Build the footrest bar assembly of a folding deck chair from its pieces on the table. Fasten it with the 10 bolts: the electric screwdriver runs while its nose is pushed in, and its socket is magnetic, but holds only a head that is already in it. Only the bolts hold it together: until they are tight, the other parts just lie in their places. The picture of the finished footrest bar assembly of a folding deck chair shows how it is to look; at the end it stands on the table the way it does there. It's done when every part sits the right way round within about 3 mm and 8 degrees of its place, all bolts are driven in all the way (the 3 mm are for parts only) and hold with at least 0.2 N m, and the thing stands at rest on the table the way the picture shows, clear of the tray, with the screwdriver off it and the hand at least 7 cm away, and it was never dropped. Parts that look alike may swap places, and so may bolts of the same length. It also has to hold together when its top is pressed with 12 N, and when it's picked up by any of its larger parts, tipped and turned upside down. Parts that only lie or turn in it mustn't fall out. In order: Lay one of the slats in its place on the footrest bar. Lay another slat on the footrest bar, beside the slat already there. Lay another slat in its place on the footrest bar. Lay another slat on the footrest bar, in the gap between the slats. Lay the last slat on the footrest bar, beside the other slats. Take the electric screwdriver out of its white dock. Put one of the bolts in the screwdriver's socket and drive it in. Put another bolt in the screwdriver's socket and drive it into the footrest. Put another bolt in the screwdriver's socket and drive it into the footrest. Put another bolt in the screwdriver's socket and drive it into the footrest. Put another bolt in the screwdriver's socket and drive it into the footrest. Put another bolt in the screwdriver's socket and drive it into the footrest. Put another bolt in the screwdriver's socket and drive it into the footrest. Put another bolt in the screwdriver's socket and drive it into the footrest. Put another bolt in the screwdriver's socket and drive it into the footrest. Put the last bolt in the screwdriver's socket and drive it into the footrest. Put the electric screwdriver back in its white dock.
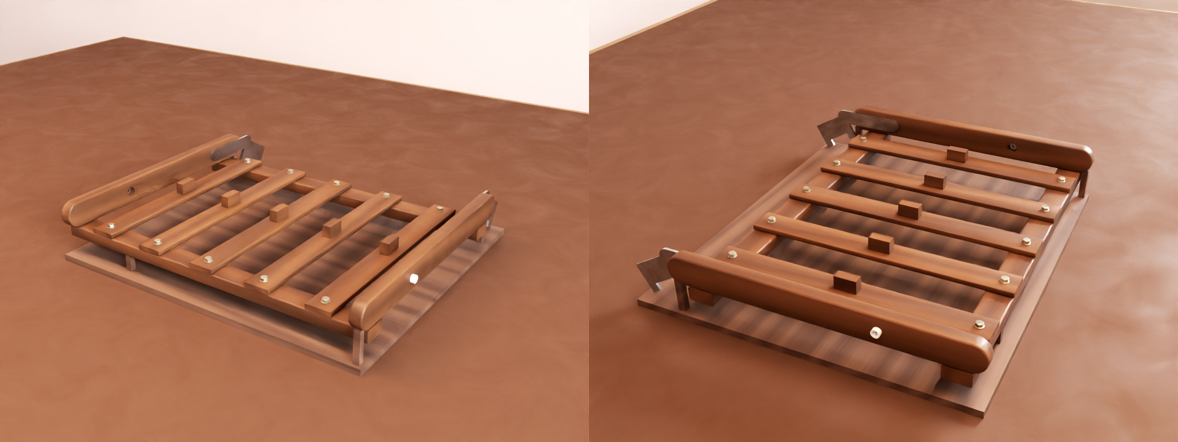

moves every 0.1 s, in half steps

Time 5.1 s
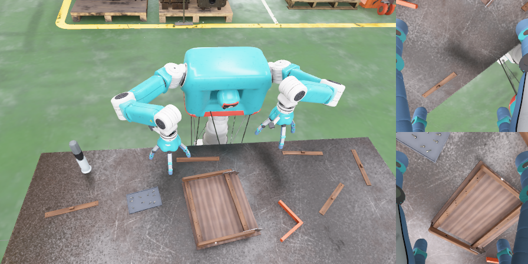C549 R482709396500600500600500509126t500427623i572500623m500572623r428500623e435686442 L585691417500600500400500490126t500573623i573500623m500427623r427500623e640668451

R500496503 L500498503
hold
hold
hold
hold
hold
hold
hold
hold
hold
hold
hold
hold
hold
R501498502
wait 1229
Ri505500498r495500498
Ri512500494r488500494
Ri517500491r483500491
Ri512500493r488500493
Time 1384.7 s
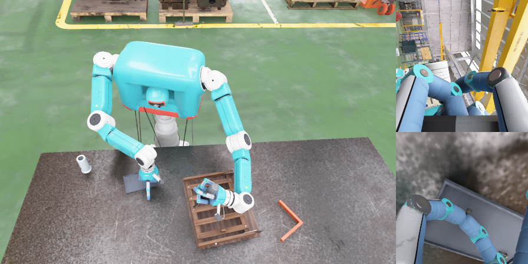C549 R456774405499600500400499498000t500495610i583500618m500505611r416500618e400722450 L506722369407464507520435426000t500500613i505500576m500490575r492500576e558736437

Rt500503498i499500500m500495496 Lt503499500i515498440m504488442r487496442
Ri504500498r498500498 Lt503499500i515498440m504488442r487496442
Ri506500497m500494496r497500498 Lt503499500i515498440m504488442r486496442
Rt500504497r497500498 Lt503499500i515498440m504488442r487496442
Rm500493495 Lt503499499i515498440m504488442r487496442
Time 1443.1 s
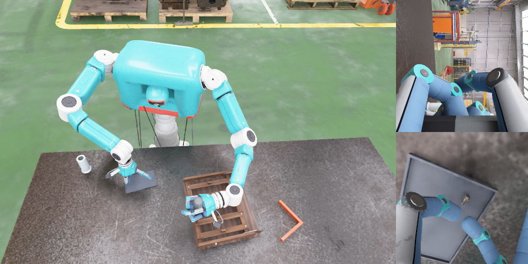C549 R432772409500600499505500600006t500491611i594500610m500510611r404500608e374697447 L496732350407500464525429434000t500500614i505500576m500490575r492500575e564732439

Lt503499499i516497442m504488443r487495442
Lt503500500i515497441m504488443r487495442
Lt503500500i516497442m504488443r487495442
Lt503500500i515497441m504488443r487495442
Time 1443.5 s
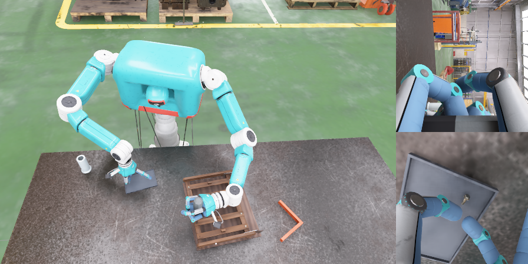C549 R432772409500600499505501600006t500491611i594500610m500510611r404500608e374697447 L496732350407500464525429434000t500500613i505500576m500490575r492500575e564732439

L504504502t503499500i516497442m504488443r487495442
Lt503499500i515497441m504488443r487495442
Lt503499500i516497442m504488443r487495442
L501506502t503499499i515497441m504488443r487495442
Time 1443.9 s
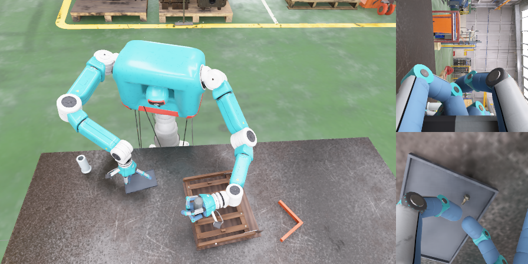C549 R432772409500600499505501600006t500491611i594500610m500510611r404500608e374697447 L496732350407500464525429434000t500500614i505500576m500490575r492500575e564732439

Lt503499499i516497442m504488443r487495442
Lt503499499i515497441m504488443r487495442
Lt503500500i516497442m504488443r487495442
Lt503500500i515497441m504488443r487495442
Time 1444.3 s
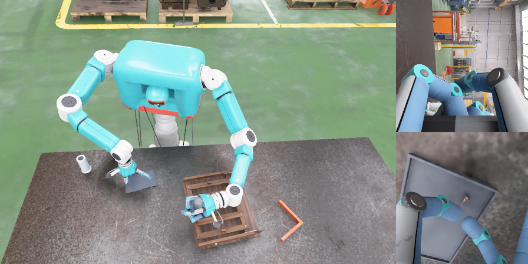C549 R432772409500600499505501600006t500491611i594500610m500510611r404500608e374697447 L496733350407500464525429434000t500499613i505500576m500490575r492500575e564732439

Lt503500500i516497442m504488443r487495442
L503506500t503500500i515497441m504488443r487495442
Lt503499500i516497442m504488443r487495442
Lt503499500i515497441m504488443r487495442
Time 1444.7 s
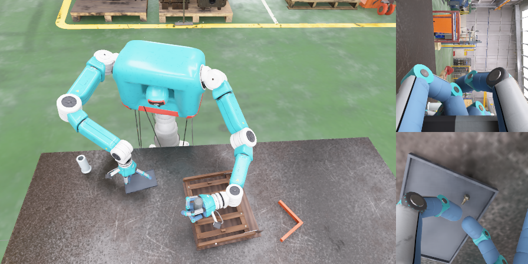C549 R432772409500600499505501600006t500491611i594500610m500510611r404500608e374697447 L496733350407500464525429434000t500500613i505500576m500490575r492500575e563732439

L502504503t503499499i516497442m504488443r487495442
Lt503499499i515497441m504488443r487495442
Lt503499499i516497442m504488443r487495442
Lt503499500i515497441m504488443r487495442
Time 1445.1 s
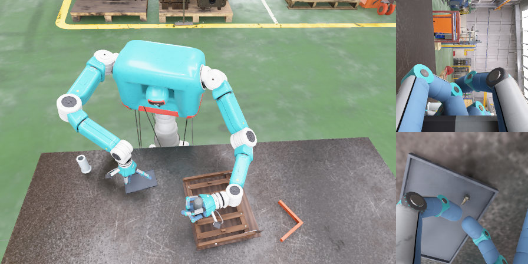C549 R432772409500600499505500600006t500491611i594500610m500510611r404500608e374697447 L496733350407500464525429434000t500499613i505500576m500490575r492500575e563732439

L503506500t503500500i516497442m504488443r487495442
Lt503500500i515497441m504488443r487495442
Lt503499500i516497442m504488443r487495442
Lt503499500i515497441m504488443r487495442
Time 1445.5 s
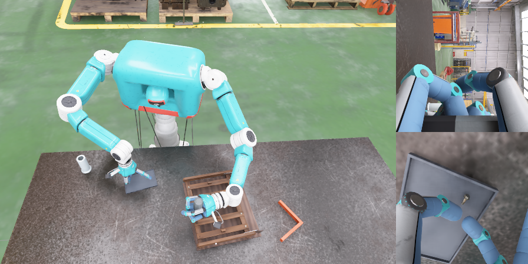C549 R432772409500600499505501600006t500491611i594500610m500510611r404500608e374697447 L496733350407500464526429434000t500500613i505500576m500490575r492500575e563732439

Lt503499499i516497442m504488443r487495442
Lt503499499i515497441m504488443r487495442
Lt503499499i516497442m504488443r487495442
Lt503499500i515497441m504488443r487495442
Lt503500500i516497442m504488443r487495442
Lt503500500i515497441m504488443r487495442
Lt503499500i516497442m504488443r487495442
Lt503499499i515497441m504488443r487495442
Lt503499499i516497442m504488443r487495442
Lt503499499i515497441m504488443r487495442
Lt503499500i516497442m504488443r487495442
Lt503500500i515497441m504488443r487495442
Lt503499500i516497442m504488443r487495442
Lt503499500i515497441m504488443r487495442
Lt503499500i516497442m504488443r487495442
Lt503499499i515497441m504488443r487495442
Lt503499499i516497442m504488443r487495442
Lt503500499i515497441m504488443r487495442
Lt503500500i516497442m504488443r487495442
Lt503500500i515497441m504488443r487495442
Lt503499500i516497442m504488443r487495442
Lt503499500i515497441m504488443r487495442
Lt503499500i516497442m504488443r487495442
Lt503499499i515497441m504488443r487495442
Lt503499499i516497442m504488443r487495442
Lt503499499i515497441m504488443r487495442
Lt503499500i516497442m504488443r487495442
Lt503499500i515497441m504488443r487495442
Lt503499500i516497442m504488443r487495442
Lt503499499i515497441m504488443r487495442
Lt503500499i516497442m504488443r487495442
Lt503500500i515497441m504488443r487495442
Lt503500500i516497442m504488443r487495442
Lt503499500i515497441m504488443r487495442
L501502502t503499500i516497442m504488443r487495442
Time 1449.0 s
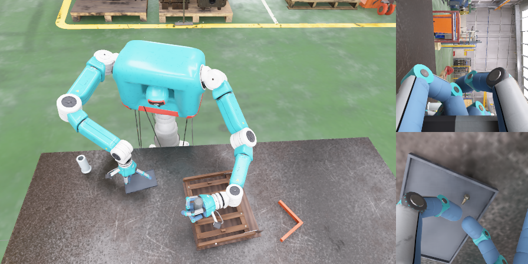C549 R432772409500600499505501600006t500491611i594500610m500510611r404500608e374697447 L496733350407500464525429434000t500500613i505500576m500490575r492500575e563732439

L501498502t503499499i515497441m504488443r487495442
L504496499502500503500t503499499i516497442m504488443r487495442
L509494496505500507500t503499499i515497441m504488443r487495442
L514494492508500511500t503499500i516497442m504488443r487495442
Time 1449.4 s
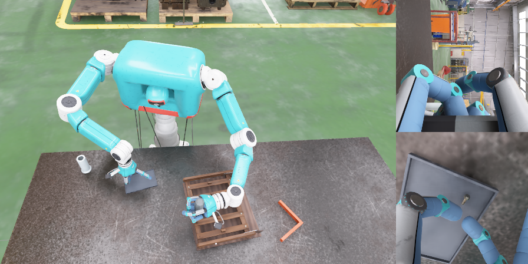C549 R432772409500600500505500600006t500491611i594500610m500510611r404500608e374697447 L497732349407498464527432432000t500499613i505500576m500490575r492500575e563732439

L519494489510500515500t503499500i515497441m504488443r487495442
L521496488512500514500t503499500i516497442m504488443r487495442
L521496488512500514500t503499500i515497441m504488443r487495442
L520498486512500514500t503499500i516497442m504488443r487495442
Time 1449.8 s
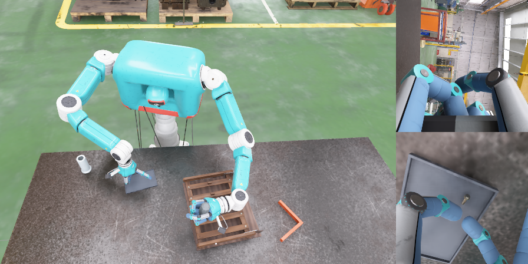C549 R432772409500600499505500600006t500491611i594500610m500510611r404500608e374697447 L501731346407491464534441427000t500499613i505500576m500490575r492500575e561732437

L520498486513500515500t503500499i515497441m504488443r487495442
L520500486513500515500t503500499i516497442m504488443r487495442
L518500487512500514500t503500499i515497441m504488443r487495442
L515488490510500510500t503500500i516497442m504488443r487495442
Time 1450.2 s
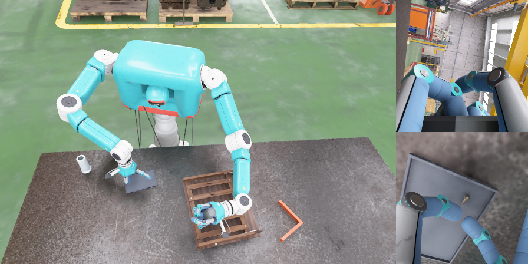C549 R432772409500600499505500600006t500491611i594500610m500510611r404500608e374697447 L505731342409484463540452422000t500500613i505500576m500490575r492500575e557730435

L510472493507500507500t503499500i515497441m504488443r487495442
L506460498503500505500t503499500i516497442m504488443r487495442
L501458502t503499500i515497441m504488443r487495442
L501472502t503499500i516497442m504488443r487495442
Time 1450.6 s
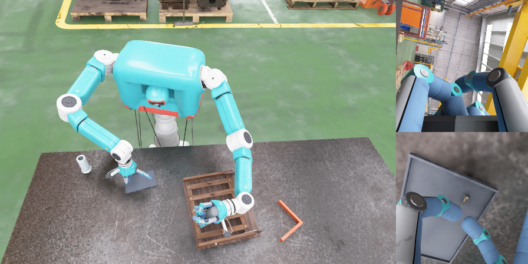C549 R432772409500600500505500600006t500491611i594500610m500510611r404500608e374697447 L506725342409482462542455421000t500500613i505500576m500490575r492500575e558729434

Lt503499499i515497441m504488443r487495442
L500494503t503499499i516497442m504488443r487495442
Lt503499499i515497441m504488443r487495442
Lt503499500i516497442m504488443r487495442
Lt503499500i515497441m504488443r487495442
Lt503499500i516497442m504488443r487495442
Lt503499499i515497441m504488443r487495442
Lt503499499i516497442m504488443r487495442
Lt503500500i515497441m504488443r487495442
Lt503500500i516497442m504488443r487495442
Lt503500500i515497441m504488443r487495442
Lt503499500i516497442m504488443r487495442
Lt503499500i515497441m504488443r487495442
Lt503499500i516497442m504488443r487495442
Lt503499499i515497441m504488443r487495442
Lt503499499i516497442m504488443r487495442
Lt503499499i515497441m504488443r487495442
Lt503500500i516497442m504488443r487495442
Lt503500500i515497441m504488443r487495442
Lt503500500i516497442m504488443r487495442
Lt503499500i515497441m504488443r487495442
Lt503499500i516497442m504488443r487495442
Lt503499499i515497441m504488443r487495442
Lt503499499i516497442m504488443r487495442
Lt503499499i515497441m504488443r487495442
Lt503499500i516497442m504488443r487495442
Lt503500500i515497441m504488443r487495442
Lt503499500i516497442m504488443r487495442
Lt503499500i515497441m504488443r487495442
Lt503499500i516497442m504488443r487495442
Lt503499499i515497441m504488443r487495442
Lt503499499i516497442m504488443r487495442
Lt503500499i515497441m504488443r487495442
Lt503500500i516497442m505488443r487495442
Lt503500500i515497441m505488443r487495442
Lt503499500i516497442m505488443r487495442
Lt503499500i515497441m505488443r487495442
Lt503499499i516497442m505488443r487495442
Lt503499499i515497441m505488443r487495442
Lt503499499i516497442m505488443r487495442
Lt503499500i515497441m505488443r487495442
Lt503499500i516497442m505488443r487495442
Lt503499500i515497441m505488443r487495442
Lt503499499i516497442m505488443r487495442
Lt503499499i515497441m505488443r487495442
Lt503499500i516497442m505488443r487495442
Lt503500500i515497441m505488443r487495442
Lt503500500i516497442m505488443r487495442
Lt503500499i515497441m505488443r487495442
Lt503499500i516497442m505488443r487495442
Lt503499500i515497441m505488443r487495442
Lt503499500i516497442m505488443r487495442
Lt503499499i515497441m505488443r487495442
Lt503499499i516497442m505488443r487495442
Lt503499499i515497441m505488443r487495442
Lt503499500i516497442m505488443r487495442
Lt503499500i515497441m505488443r487495442
Lt503499500i516497442m505488443r487495442
Lt503499499i515497441m505488443r487495442
Lt503500499i516497442m505488443r487495442
Lt503500500i515497441m505488443r487495442
Lt503500500i516497442m505488443r487495442
Lt503499500i515497441m505488443r487495442
Lt503499499i516497442m505488443r487495442
Lt503499499i515497441m505488443r487495442
Lt503499499i516497442m505488443r487495442
Lt503499500i515497441m505488443r487495442
Lt503499500i516497442m505488443r487495442
Lt503499500i515497441m505488443r487495442
Lt503499500i516497442m505488443r487495442
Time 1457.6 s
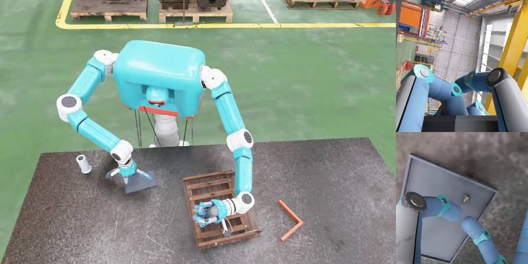C549 R432772408500600500505500600006t500491611i594500610m500510611r404500608e374697447 L506724342409482462542455421000t500499613i505500576m500490575r492500575e558728434

Lt503499499i515497441m505488443r487495442
Lt503499499i516497442m505488443r487495442
Lt503499499i515497441m505488443r487495442
Lt503500500i516497442m505488443r487495442
Lt503500500i515497441m505488443r487495442
Lt503500500i516497442m505488443r487495442
Lt503499500i515497441m505488443r487495442
Lt503499500i516497442m505488443r487495442
Lt503499500i515497441m505488443r487495442
Lt503499499i516497442m505488443r487495442
Lt503499499i515497441m505488443r487495442
Lt503499499i516497442m505488443r487495442
Lt503499500i515497441m505488443r487495442
Lt503499500i516497442m505488443r487495442
Lt503499500i515497441m505488443r487495442
Lt503499499i516497442m505488443r487495442
Lt503500499i515497441m505488443r487495442
Lt503500500i516497442m505488443r487495442
Lt503500500i515497441m505488443r487495442
Lt503499500i516497442m505488443r487495442
Lt503499500i515497441m505488443r487495442
Lt503499499i516497442m505488443r487495442
Lt503499499i515497441m505488443r487495442
Lt503499499i516497442m505488443r487495442
Lt503499500i515497441m505488443r487495442
Lt503499500i516497442m505488443r487495442
Lt503499500i515497441m505488443r487495442
Lt503499500i516497442m505488443r487495442
Lt503499499i515497441m505488443r487495442
Lt503499499i516497442m505488443r487495442
Lt503500499i515497441m505488443r487495442
Lt503500500i516497442m505488443r487495442
Lt503500500i515497441m505488443r487495442
Lt503499500i516497442m505488443r487495442
Lt503499500i515497441m505488443r487495442
Lt503499500i516497442m505488443r487495442
Lt503499499i515497441m505488443r487495442
Lt503499499i516497442m505488443r487495442
Lt503499499i515497441m505488443r487495442
Lt503499500i516497442m505488443r487495442
Lt503499500i515497441m505488443r487495442
Lt503499500i516497442m505488443r487495442
Lt503499500i515497441m505488443r487495442
Lt503500499i516497442m505488443r487495442
Lt503500499i515497441m505488443r487495442
Lt503500499i516497442m505488443r487495442
Lt503499500i515497441m505488443r487495442
Lt503499500i516497442m505488443r487495442
Lt503499500i515497441m505488443r487495442
Lt503499499i516497442m505488443r487495442
Lt504499499i515497441m505488443r487495442
Lt504499499i516497442m505488443r487495442
Lt504499500i515497441m505488443r487495442
Lt504499500i516497442m505488443r487495442
Lt504499500i515497441m505488443r487495442
Lt504499500i516497442m505488443r487495442
Lt504499499i515497441m505488443r487495442
R500502503 Lt504499499i516497442m505488443r487495442
R498510504 Lt504499499i515497441m505488443r487495442
R497516502 Lt504499500i516497442m505488443r487495442
R496518501 Lt504500500i515497441m505488443r487495442
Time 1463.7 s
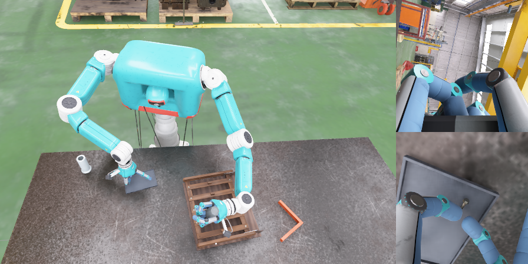C549 R431775409500600500505500600006t500491611i594500610m500510611r404500608e374699447 L506724342409482462542455421000t500499613i505500576m500490575r492500575e558728434

R498516501 Lt504500500i516497442m505488443r487495442
R498512501 Lt503500500i515497441m505488443r487495442
R498508501 Lt503499500i516497442m505488443r487495442
Lt503499500i515497441m505488443r487495442
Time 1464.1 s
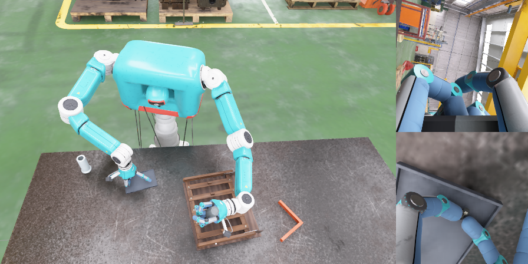C549 R431778408500600500505500600005t500491611i594500610m500509611r404500608e374701447 L506724342409482462542455421000t500500613i505500576m500490575r492500575e558728434

R500502503 Lt504499499i516497442m505488443r487495442
Lt503499499i515497441m505488443r487495442
Lt503499499i516497442m505488443r487495442
Rt500499500 Lt503499500i515497441m505488443r487495442
Lt503500500i516497442m505488443r487495442
Lt503500500i515497441m505488443r487495442
Rm500501501 Lt503499500i516497442m505488443r487495442
Lt503499500i515497441m505488443r487495442
Lt504499499i516497442m505488443r487495442
Lt503499499i515497441m505488443r487495442
Lt503499499i516497442m505488443r487495442
R500502503t500505500m500496500 Lt503499500i515497441m505488443r487495442
Lt503500500i516497442m505488443r487495442
Rm500496500 Lt503500500i515497441m505488443r487495442
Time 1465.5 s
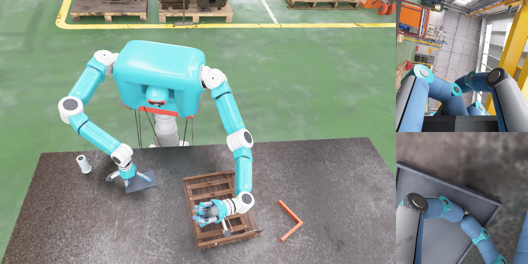C549 R431778409500600500505500600000t500494611i594500610m500507611r404500608e374701447 L506724342409482462542455421000t500499613i505500576m500490575r492500575e558728434

Rt500502500 Lt503499500i516497442m505488443r487495442
Rt500502498i501500499m500496497r502500501 Lt503499499i515497441m505488443r487495442
Ri499500500r504500503 Lt503499499i516497442m505488443r487495442
Rt500503498i499500501m500495497r504500503 Lt503499499i515497441m505488443r487495442
